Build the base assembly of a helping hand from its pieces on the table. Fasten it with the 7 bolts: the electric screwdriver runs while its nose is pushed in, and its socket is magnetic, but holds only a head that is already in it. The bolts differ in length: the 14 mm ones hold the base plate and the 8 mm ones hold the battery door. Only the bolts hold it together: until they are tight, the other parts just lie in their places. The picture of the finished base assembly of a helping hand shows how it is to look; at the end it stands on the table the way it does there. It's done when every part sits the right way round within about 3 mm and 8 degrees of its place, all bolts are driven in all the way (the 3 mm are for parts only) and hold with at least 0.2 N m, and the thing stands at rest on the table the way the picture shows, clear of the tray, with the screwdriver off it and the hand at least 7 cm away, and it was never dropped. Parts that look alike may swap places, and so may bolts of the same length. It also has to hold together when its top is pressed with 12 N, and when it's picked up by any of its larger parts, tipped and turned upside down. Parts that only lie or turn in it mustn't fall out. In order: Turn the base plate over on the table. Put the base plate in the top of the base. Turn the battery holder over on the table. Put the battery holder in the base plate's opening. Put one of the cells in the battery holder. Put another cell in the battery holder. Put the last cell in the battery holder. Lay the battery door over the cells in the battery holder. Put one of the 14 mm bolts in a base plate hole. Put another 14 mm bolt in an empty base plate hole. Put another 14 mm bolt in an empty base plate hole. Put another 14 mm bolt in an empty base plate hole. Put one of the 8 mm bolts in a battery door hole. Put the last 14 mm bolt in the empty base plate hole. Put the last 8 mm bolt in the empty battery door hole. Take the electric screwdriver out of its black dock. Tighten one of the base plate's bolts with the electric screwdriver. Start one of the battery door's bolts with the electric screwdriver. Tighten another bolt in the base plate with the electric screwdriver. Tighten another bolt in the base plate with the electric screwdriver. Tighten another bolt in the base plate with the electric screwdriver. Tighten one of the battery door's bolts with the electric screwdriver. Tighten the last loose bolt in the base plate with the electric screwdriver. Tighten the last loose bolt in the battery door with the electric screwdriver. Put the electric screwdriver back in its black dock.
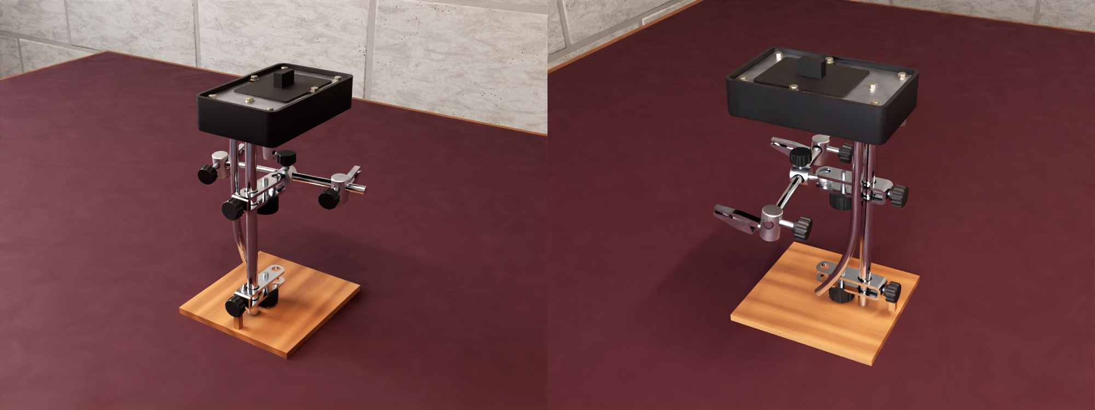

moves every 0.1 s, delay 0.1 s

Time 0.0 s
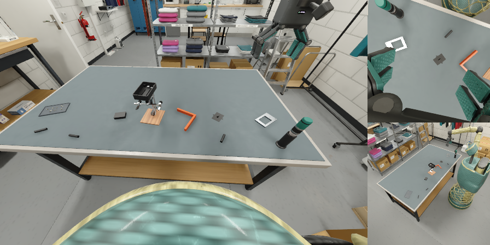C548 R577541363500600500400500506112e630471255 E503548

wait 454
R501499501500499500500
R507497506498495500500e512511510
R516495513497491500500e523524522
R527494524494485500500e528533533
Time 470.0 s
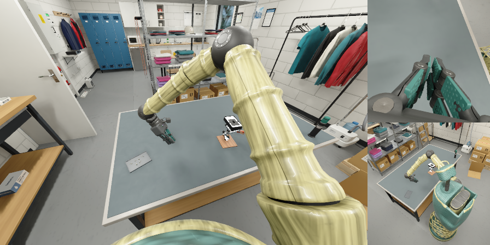C538 R485637383558581490483500401006e537512352 E491538

R542476510498489485500e504484491
R542475511499489485500
R542474512500490486500
R542474510500490486500e504481487
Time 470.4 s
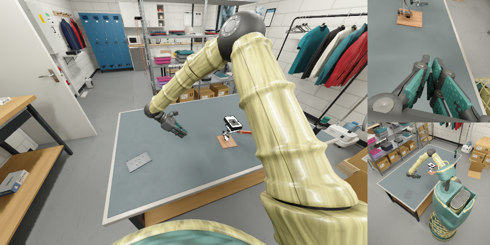C538 R504627388574567499499500400006e539504347 E491538

R543475509501489485500
R545476510502489485500e504482487
R545476510502489485500
R545478511502489486500e505484487
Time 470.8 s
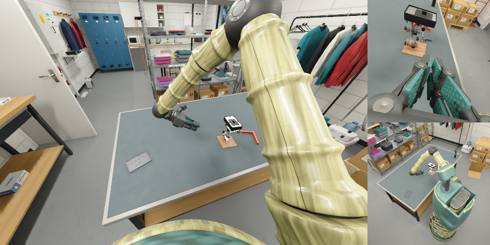C538 R521617392585552511513500401006e541498343 E491538

R544480510503489486500
R545482508504489486500e502487488
R545486507505489486500e502490491
R546491507505489486500
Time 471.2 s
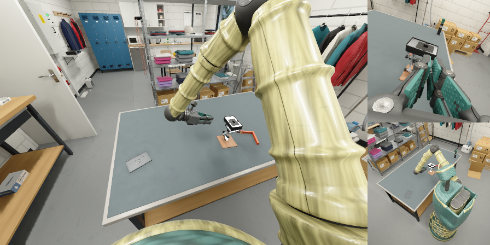C538 R541609396590533527528500404006e543491337 E491538

R547498506505489486500e498500500
R547506505506489486500
R546513506506490488500e497514513
R544516506506490489500
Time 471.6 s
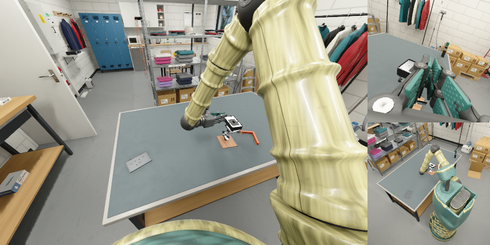C538 R561608399589512543544500410006e543491337 E491538

R536518504505492491500e498522518
R519518502503496495500
R506515501501498498500
R501507500
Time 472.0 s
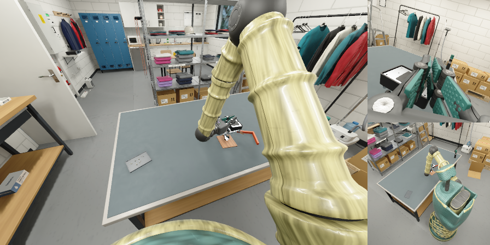C538 R576615401585498553553500415006e542499344 E491538

R500502499
hold
hold
hold
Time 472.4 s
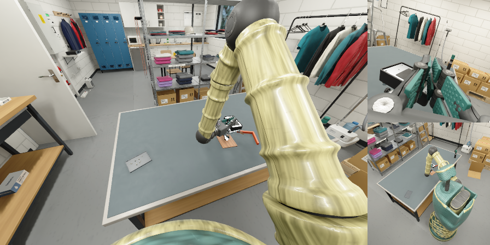C538 R576617401584497554554500416006e541501345 E491538

hold
hold
hold
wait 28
R500501498
